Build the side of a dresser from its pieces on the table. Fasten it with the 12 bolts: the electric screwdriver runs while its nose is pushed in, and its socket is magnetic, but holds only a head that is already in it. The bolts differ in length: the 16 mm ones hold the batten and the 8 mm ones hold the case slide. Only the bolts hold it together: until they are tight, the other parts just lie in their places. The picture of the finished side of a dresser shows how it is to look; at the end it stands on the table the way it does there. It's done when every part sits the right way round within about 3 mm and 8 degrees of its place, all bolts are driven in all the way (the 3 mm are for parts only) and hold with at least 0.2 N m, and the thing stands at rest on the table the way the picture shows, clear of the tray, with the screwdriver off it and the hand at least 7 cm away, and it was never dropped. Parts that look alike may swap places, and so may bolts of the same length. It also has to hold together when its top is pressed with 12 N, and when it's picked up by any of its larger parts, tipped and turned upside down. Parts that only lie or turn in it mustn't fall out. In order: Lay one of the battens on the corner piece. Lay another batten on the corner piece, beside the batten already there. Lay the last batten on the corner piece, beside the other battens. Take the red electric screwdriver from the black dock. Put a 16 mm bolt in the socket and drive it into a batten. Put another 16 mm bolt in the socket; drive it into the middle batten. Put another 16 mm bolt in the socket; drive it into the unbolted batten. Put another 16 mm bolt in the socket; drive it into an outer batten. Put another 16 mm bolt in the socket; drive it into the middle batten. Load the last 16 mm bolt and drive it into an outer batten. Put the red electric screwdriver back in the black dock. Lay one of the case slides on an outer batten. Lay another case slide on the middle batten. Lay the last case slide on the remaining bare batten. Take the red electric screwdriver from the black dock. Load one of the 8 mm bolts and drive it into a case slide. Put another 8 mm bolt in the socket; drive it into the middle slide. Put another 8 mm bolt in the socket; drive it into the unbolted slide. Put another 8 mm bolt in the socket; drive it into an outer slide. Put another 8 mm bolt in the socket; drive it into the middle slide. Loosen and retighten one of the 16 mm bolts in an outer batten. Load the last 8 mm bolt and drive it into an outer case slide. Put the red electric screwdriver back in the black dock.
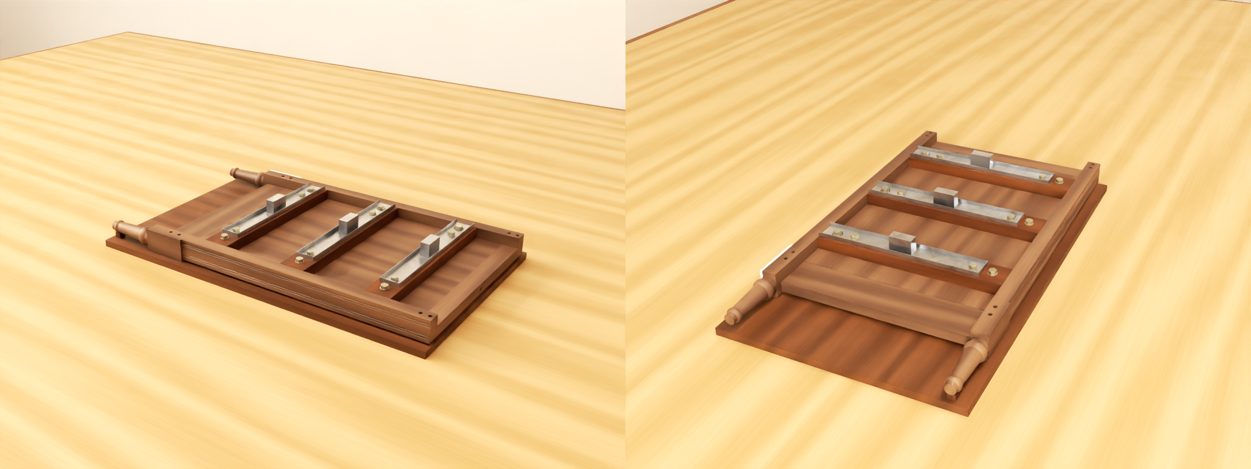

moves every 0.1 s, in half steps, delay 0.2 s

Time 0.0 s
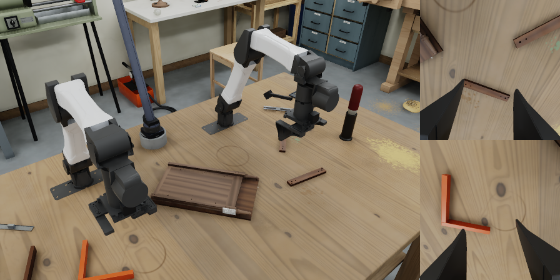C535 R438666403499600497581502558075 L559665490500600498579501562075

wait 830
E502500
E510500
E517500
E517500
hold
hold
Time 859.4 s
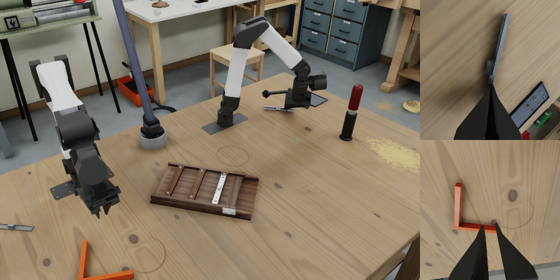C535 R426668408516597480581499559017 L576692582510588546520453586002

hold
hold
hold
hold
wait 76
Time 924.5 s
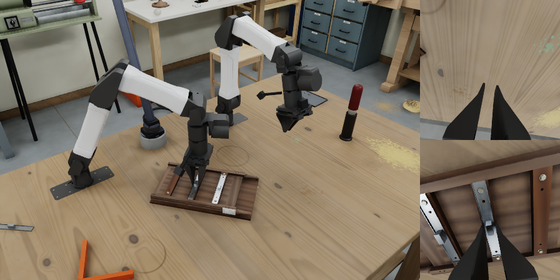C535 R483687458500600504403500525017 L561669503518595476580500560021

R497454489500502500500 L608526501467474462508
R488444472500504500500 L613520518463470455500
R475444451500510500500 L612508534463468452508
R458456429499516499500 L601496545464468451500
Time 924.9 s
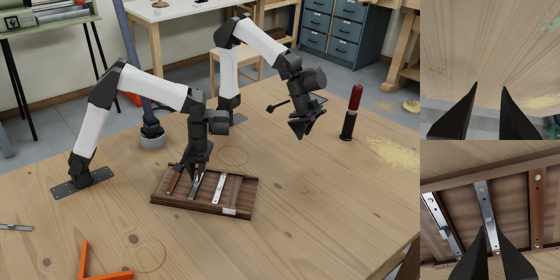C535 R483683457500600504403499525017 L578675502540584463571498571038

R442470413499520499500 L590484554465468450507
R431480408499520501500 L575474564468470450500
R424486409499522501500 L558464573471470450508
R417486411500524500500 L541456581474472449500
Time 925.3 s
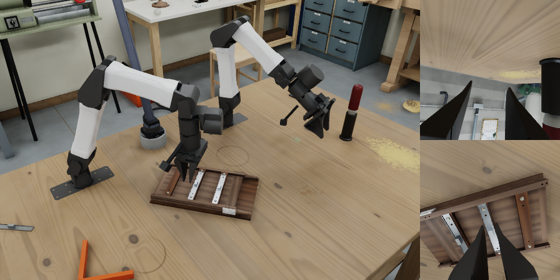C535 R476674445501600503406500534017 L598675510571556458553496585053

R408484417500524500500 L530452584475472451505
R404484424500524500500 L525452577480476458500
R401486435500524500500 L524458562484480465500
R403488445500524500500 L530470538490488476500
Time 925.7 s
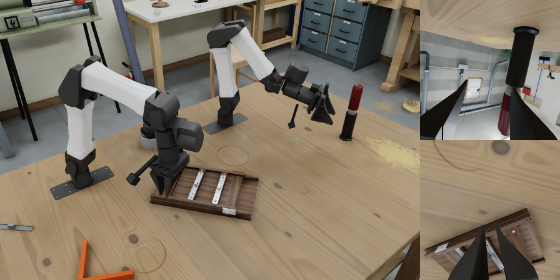C535 R461671427502600502413500549017 L607668525592522467535498594066

R403490453500524500500 L534482516494494486500
R399492463500524500500 L531492502
R395492470500524500500 L521498495497498497500
R392494476500524500500
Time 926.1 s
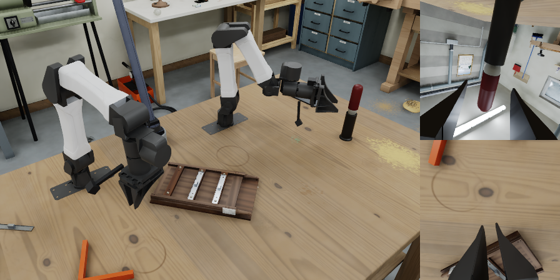C535 R442669416502600502422501562017 L612662533597504475525499597066

R395496485501524501500
R399500492501524501500
R399502494500526500504
R395504496500528500500
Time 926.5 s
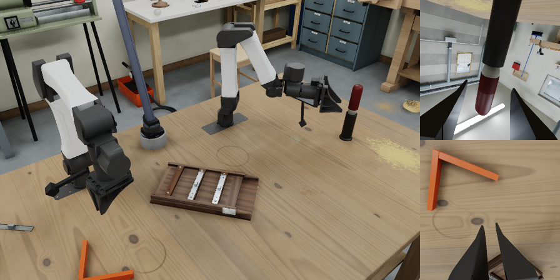C535 R422668411502600501433501574017 L615662533597503475525500597066

R391506495500532500500
R387508493500536500500
R388512495500538500500
R385516503499540501500
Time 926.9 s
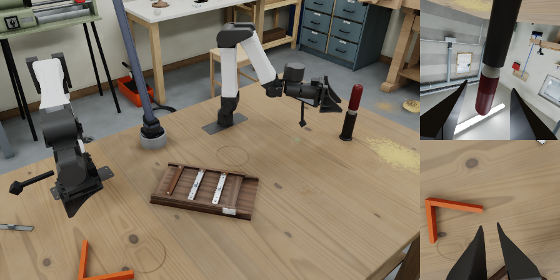C535 R401668409502600501448500585021 L615662533597503475525500597066

R387518513499540501505
R390516524500538500500
R394514531500538500500
R400516540500538500500
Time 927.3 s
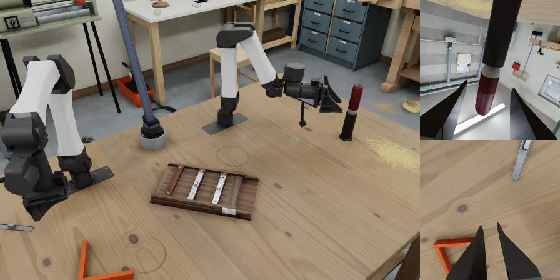C535 R380671410502600500472501596026 L615662533597503475525500597066

R407522544500536500500
R420530548501532501500
R438536543501526501500
R461544529500518500500
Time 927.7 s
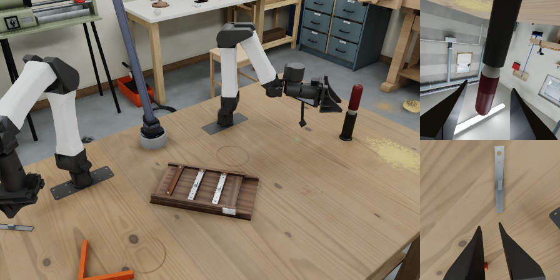C535 R360675417502600500497500600026 L615662533597503475525500597066

R479548513500510500500
R492540503
R500530500
R500516500
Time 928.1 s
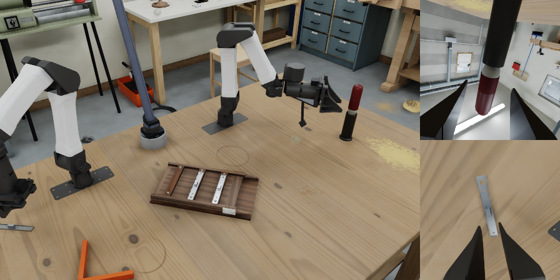C535 R352682423502600500510500599026 L615662533597503475525500597066

hold
R500502500
hold
hold
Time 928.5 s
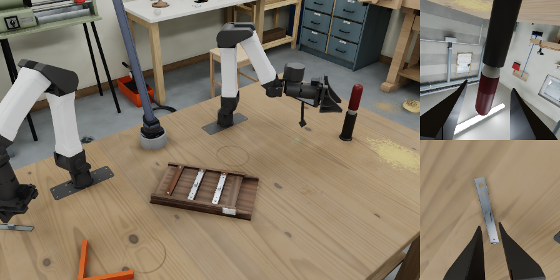C535 R352686423502600500510500599026 L615662533597503475525500597066

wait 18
R499502499
R499506499
R499512496500500500503
R499518496
R496524496499500501495
R497528497
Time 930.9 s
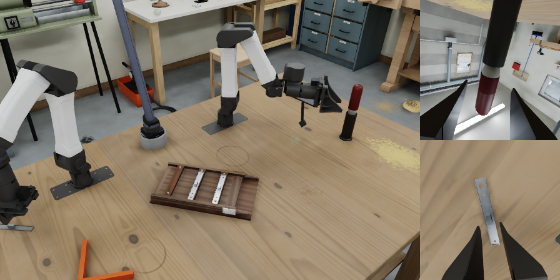C535 R351688422502600500510500599029 L615661533597503475525500597066

R499528499499498501496
R500522500
R500516500
hold
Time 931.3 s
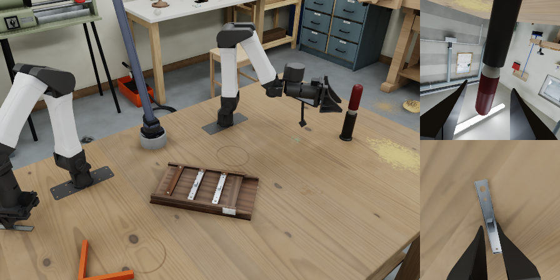C535 R351693422501600499510500600020 L615661533597503475525500597066

hold
R500500500500500500500
R500500500500500500495
hold
R499500499500500500495
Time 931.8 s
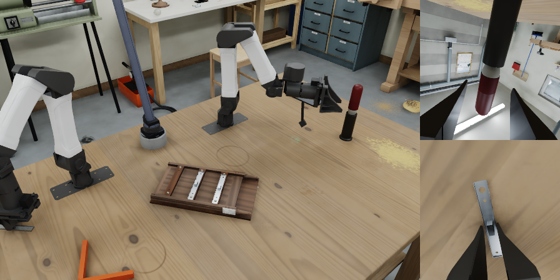C535 R351694422501600499510500600020 L615661533597503475525500597066

R499500499500500500495
hold
R499500499500500500496
hold
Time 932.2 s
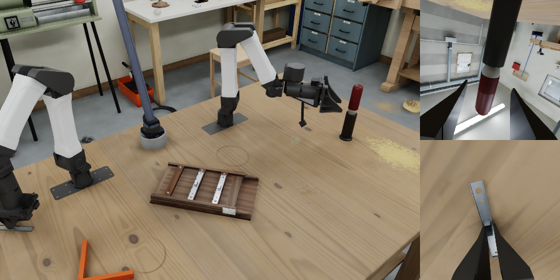C535 R351694422501600500510500600011 L615661533597503475525500597066

R501502501500500500497
hold
R501502501
hold
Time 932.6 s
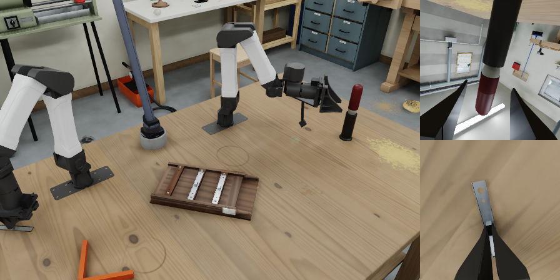C535 R351694422501600499510501600006 L615661533597503475525500597066

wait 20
R500498500
R500494500
R500482497500500500500
R503464494500498500500
R514450488500494500500
R535444481500486500500
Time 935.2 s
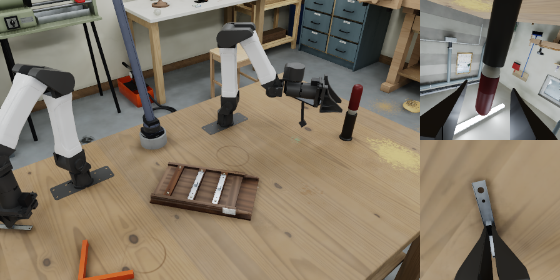C535 R351692422501600500509500600006 L615661533597503475525500597066

R560448475500478500500
R586460472500468500500
R606472474500460500500
R617478480500454500500
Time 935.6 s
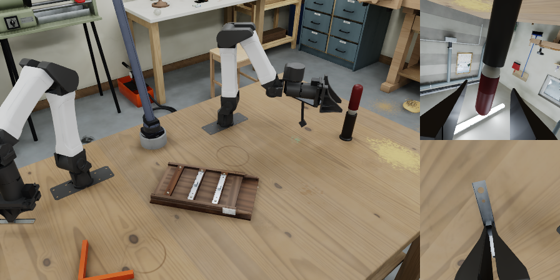C535 R359682417501600499498501600006 L615661533597503475525500597066

R620480491501454499500
R617480505503456500500
R611482518503456500500
R608484524500456500500
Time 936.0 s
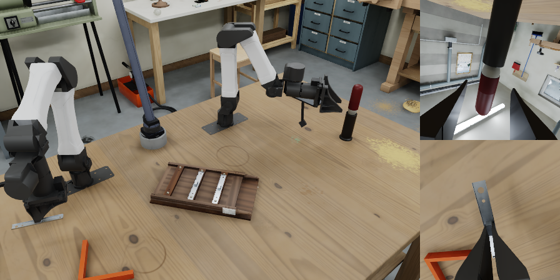C535 R382678413502600499468501595006 L615661533597503475525500597066

R602488527500458500500
R601490528501460501500
R597492527501464501500
R598496525501466501500
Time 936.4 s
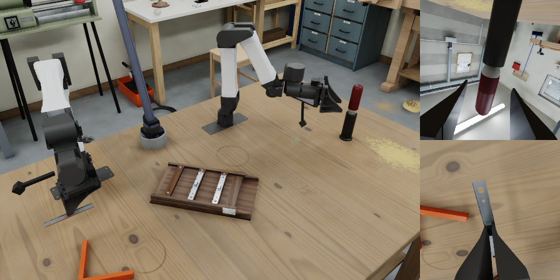C535 R402675417502600500443502582006 L615661533597503475525500597066

R597500524500470500500
R597502527500470500500
R597502535500470500500
R597502547501470501500
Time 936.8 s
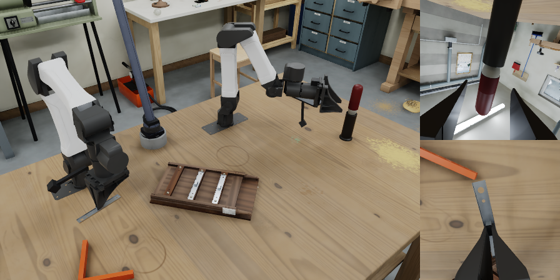C535 R421674422502600500426501567006 L615661533597503475525500597066

R596504557500470500500
R597504566500470500500
R592506578500470500500
R586508589499468501500
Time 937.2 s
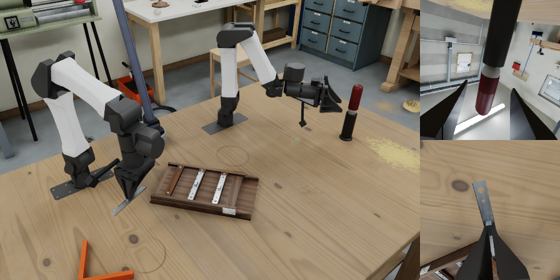C535 R440675431502600501414501551006 L615661533597503475525500597066

R582512599499468501500
R575512606501470501500
R562514599501474501500
R549520584500478500500
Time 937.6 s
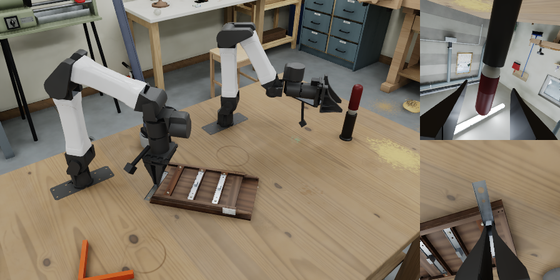C535 R457677449501600501405501532006 L615661533597503475525500597066

R535528562500486500500
R520532536500496500500
R509530514
R500522503499504501500
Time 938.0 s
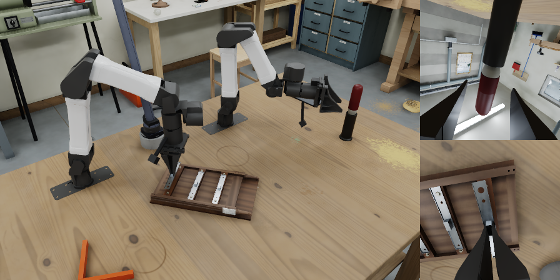C535 R466681463501600502402501520006 L615661533597503475525500597066

R499514499
hold
hold
hold
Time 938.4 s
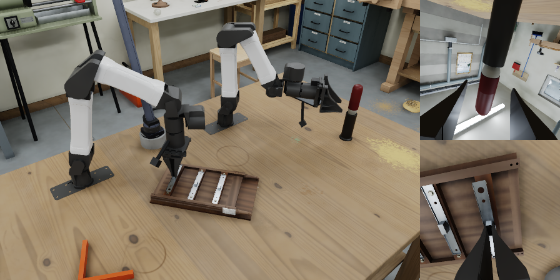C535 R466685464500600501402500522006 L615661533597503475525500597066

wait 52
R500504497500502500500
R497508494500504500500
R494512492499506501500
R496510493
R499506496
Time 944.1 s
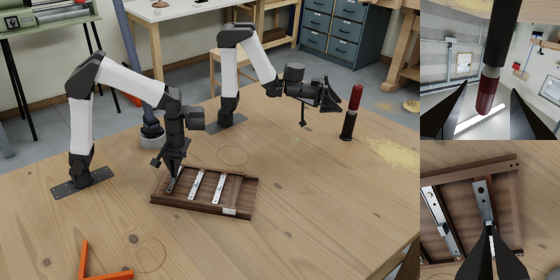C535 R466685464500600501403500522006 L615661532597503475525500597066

R499504499500502500500
R499506499
hold
R501504499
